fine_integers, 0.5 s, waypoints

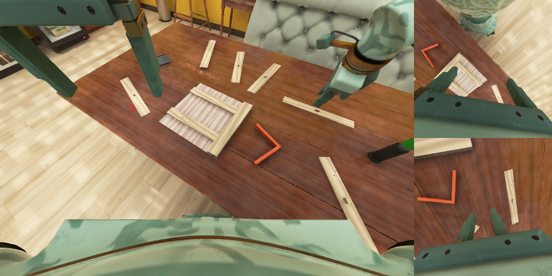R 484 -339 205, 20 -12 -97, 80 -55 23, 34. L 324 127 378, 1 -1 -100, 0 100 -1, 110. Base. Head 0 60. Camera 175 0 499, 50 0 -87, 0 -100 0
48417,-33878,20537,25951,13757,1738,3394,32422,12694,37765,-23,31351,-80,11000,0,0,0,14,10457

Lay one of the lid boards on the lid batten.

54072,-42849,13943,29157,2343,4054,3394,32431,12708,37752,-24,31356,-71,11000,0,0,0,8,10456
